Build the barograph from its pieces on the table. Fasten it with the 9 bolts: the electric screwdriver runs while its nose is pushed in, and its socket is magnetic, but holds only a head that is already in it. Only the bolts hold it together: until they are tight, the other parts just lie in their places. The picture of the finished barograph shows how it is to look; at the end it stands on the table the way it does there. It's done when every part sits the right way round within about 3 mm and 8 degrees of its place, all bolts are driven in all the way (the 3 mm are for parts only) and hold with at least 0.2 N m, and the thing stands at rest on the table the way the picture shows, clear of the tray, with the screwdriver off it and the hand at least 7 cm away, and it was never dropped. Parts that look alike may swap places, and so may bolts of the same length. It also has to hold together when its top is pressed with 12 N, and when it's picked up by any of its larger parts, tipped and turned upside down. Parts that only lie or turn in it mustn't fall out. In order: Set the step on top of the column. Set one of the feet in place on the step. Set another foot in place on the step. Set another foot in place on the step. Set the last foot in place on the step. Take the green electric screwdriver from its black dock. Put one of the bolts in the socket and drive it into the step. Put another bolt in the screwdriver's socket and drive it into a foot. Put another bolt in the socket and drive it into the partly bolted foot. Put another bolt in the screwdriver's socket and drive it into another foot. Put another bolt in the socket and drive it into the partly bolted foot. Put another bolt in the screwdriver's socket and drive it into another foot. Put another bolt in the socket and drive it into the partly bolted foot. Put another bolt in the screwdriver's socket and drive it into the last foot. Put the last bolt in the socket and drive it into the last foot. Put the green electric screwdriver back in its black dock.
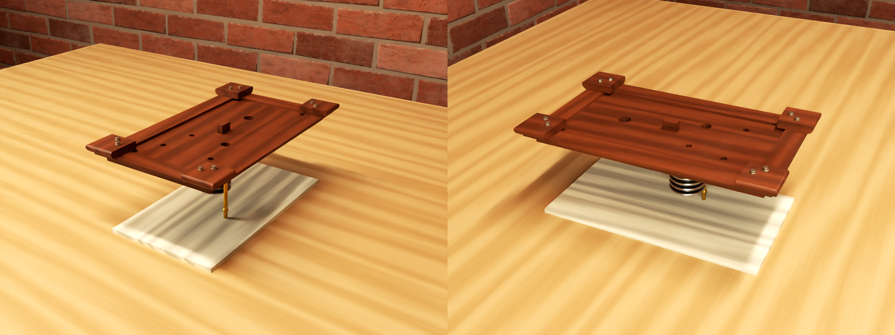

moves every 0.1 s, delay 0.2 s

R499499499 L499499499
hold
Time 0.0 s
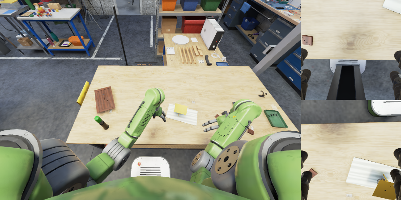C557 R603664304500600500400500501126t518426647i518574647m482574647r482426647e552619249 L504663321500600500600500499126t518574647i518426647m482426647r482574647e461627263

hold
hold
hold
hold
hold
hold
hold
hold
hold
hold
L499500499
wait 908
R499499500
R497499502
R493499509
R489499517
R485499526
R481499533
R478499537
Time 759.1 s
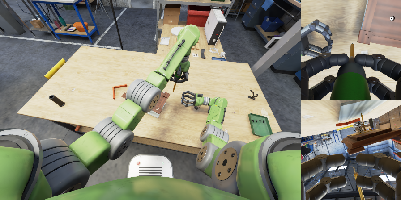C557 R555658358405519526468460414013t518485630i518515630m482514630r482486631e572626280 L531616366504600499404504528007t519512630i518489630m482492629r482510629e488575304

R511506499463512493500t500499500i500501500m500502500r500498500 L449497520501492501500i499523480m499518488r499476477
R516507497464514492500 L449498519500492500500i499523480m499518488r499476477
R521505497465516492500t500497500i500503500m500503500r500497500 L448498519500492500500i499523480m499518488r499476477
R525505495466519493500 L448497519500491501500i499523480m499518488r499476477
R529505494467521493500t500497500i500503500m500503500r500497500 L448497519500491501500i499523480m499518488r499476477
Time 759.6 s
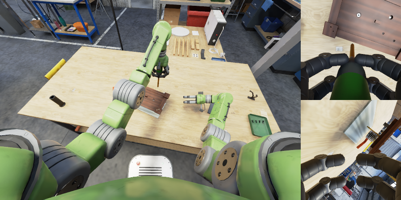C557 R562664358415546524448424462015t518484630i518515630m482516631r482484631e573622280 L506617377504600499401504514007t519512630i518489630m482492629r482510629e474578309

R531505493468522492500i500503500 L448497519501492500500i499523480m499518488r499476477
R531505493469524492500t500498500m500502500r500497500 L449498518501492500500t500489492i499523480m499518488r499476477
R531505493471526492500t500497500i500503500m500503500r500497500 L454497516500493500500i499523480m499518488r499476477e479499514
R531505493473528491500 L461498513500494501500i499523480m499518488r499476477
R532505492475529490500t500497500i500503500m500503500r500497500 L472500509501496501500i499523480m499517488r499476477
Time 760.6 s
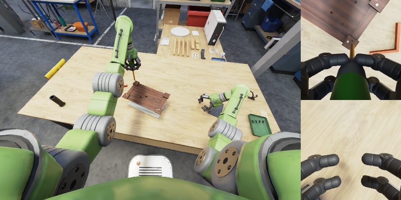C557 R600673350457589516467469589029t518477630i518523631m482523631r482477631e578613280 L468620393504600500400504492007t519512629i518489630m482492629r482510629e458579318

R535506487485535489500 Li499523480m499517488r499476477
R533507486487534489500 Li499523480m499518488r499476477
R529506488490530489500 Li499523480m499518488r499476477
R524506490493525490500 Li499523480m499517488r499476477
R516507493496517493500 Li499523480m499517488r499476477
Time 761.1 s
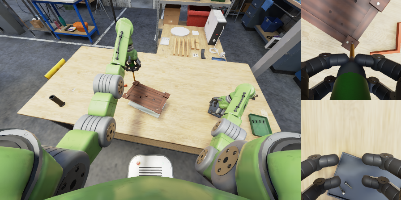C557 R620677343483598507527498596030t518477630i518523631m482523631r482477631e580611280 L468621393504600500400504492007t519512629i518489630m482492629r482510629e458579318

R508508496498509496500 Li499523480m499517488r499476477
R502507498 Li499523479m499518488r499476477
R499506499 Li499523479m499518488r499476477
R499503499 Li499523479m499517488r499476477
Li499523479m499517488r499476477
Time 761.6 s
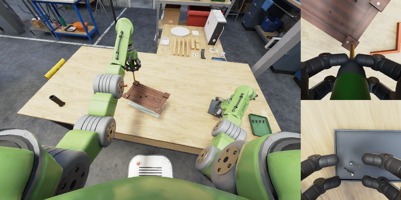C557 R627681340492600504548500588030t518477630i518523631m482523631r482477631e580612280 L468621393504600500400504492007t519512629i518489630m482492629r482510629e458579318

Li499523479m499517488r499476477
Li499523479m499517488r499476477
Li499523479m499518488r499476477
Li499523479m499518488r499476477
Li499523479m499517488r499476477
Li499523479m499517488r499476477
Li499523479m499517488r499476477
Li499523479m499517488r499476477
Li499523479m499518488r499476477
Li499523479m499518488r499476477
Li499523479m499517488r499476477
Li499523479m499517488r499476477
Li499523480m499517488
Li499523480m499517488
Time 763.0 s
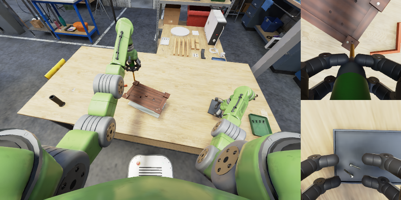C557 R627682341492600504547500588030t518477630i518523631m482523631r482477631e580612280 L468621393504600500400504492007t519512629i518489630m482492629r482510629e458579318

Li499523479m499517488r499476477
Li499523479m499517488r499476477
Li499523480m499517488
Li499523480m499517488
Li499523480m499517488
Li499523480m499517488
Li499523480m499517488
Li499523480m499517488r499476478
Li499523480m499517488r499476478
Li499523480m499517488r499476478
Li499523480m499517488r499476478
Li499523480m499517488r499476478
Li499523480m499517488r499476478
Li499523480m499517488r499476478
Li499523480m499517488r499476478
Li499523480m499517488r499476478
Li499523480m499517488r499476478
Li499523480m499517488r499476478
Li499523480m499517488r499476478
Li499523480m499517488r499476478
Li499523480m499517488r499476478
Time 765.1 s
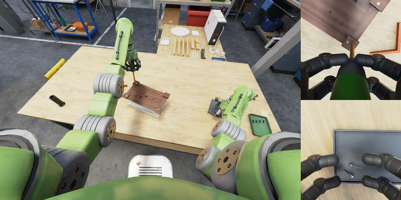C557 R627682341492600504547500588030t518477630i518523631m482523631r482477631e580612280 L468621393504600500400504492007t519512629i518489630m482492629r482510629e458579318

Li499523479m499517488r499476478
Li499523479m499517488r499476478
Li499523479m499517488r499476478
Li499523479m499517488r499476478
Li499523479m499517488r499476478
Li499523479m499517488r499476478
Li499523479m499517488r499476478
Li499523479m499517488r499476478
Li499523479m499517488r499476478
Li499523479m499517488r499476478
Li499523479m499517488r499476478
Li499523479m499517488r499476478
Li499523479m499517488r499476478
Li499523479m499517488r499476478
Li499523479m499517488r499476478
Li499523479m499517488r499476478
Li499523479m499517488r499476478
Li499523479m499517488r499476478
Li499523479m499517488r499476478
Li499523479m499517488r499476478
Li499523479m499517488r499476478
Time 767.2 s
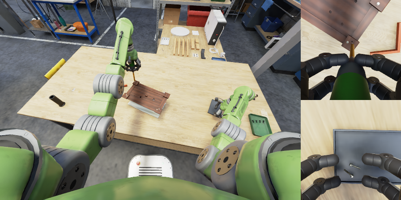C557 R627682341492600504547500588030t518477630i518523631m482523631r482477631e580612280 L468621393504600500400504492007t519512629i518489630m482492629r482510629e458579318

Li499523479m499517488r499476478
Li499523479m499517488r499476478
Li499523479m499517488r499476478
Li499523479m499517488r499476478
Li499523479m499517488r499476478
Li499523479m499517488r499476478
Li499523479m499517488r499476478
Li499523479m499517488r499476478
Li499523479m499517488r499476478
Li499523479m499517488r499476478
Li499523479m499517488r499476478
Li499523479m499517488r499476478
Li499523479m499517488r499476478
Li499523479m499517488r499476478
Li499523479m499517488r499476478
Li499523479m499517488r499476478
Li499523479m499517488r499476478
Li499523479m499517488r499476478
Li499523479m499517488r499476478
Li499523479m499517488r499476478
Li499523479m499517488r499476478
Li499523479m499517488r499476478
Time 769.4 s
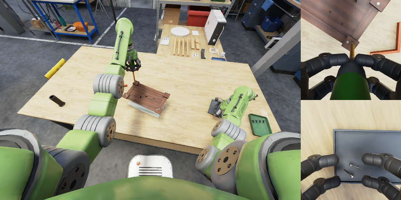C557 R627682341492600504547500588030t518477630i518523631m482523631r482477631e580612280 L468621393504600500400504492007t519512629i518489630m482492629r482510629e458579318

Li499523479m499517488r499476478
Li499523479m499517488r499476478
Li499523479m499517488r499476478
Li499523479m499517488r499476478
Li499523479m499517488r499476478
Li499523479m499517488r499476478
Li499523479m499517488r499476478
Li499523479m499517488r499476478
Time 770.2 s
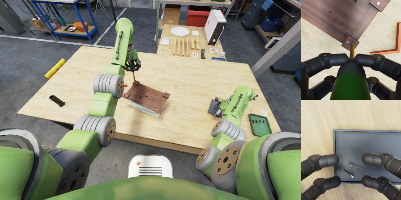C557 R627682341492600504547500588030t518477630i518523631m482523631r482477631e580612280 L468621393504600500400504492007t519512629i518489630m482492629r482510629e458579318

Li499523479m499517488r499476478
Li499523479m499517488r499476478
Li499523479m499517488r499476478
Li499523479m499517488r499476478
Li499523479m499517488r499476478
Li499523479m499517488r499476478
Li499523479m499517488r499476478
Li499523479m499517488r499476478
Li499523479m499517488r499476478
Li499523479m499517488r499476478
Li499523479m499517488r499476478
Li499523479m498517488r499476478
Lt500489492i499523479m498517488r499476478
Li499523479m498517488r499476478
Li499524479m498517488r499476478
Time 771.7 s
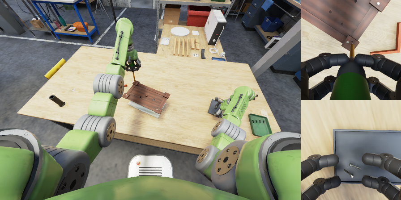C557 R627682341492600504547500588030t518477630i518523631m482523631r482477631e580612280 L468621393504600500400504492007t519512629i518489630m482493629r482510629e458579318

Lt499490493i499524479m498517488r499476478
Li499524479m498517488r499476478
Li499524479m499517488r499476478
Li499523479m499517488r499476478
Li499523479m499517488r499476478
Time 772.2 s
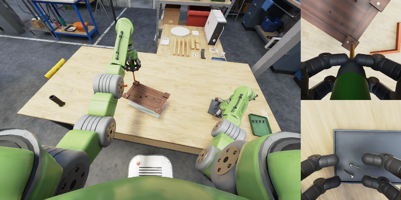C557 R627682341492600504547500588030t518477630i518523631m482523631r482477631e580612280 L468621393504600500400504492006t519512629i518489630m482492629r482510629e458579318

L500500497i499523479m499517488r499476478
L500501496i499524479m498517488r499476478
L500502496i499524479m498517488r499476478
L500501496i499524479m498517488r499476478
L499501496i499523479m498517488r499476478
L499500498i499523479m498517488r499476478
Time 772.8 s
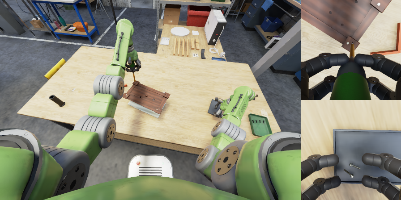C557 R627682341492600504547500588030t518477630i518523631m482523631r482477631e580612280 L469623392504600500400504492007t519512629i518489630m482492629r482510629e458580317

L498500499i499524479m498517488r499476478
Li499524479m498517488r499476478
L498499497i499524479m498517488r499476478
Li499524479m498517488r499476478
L499498496i499524479m498517488r499476478
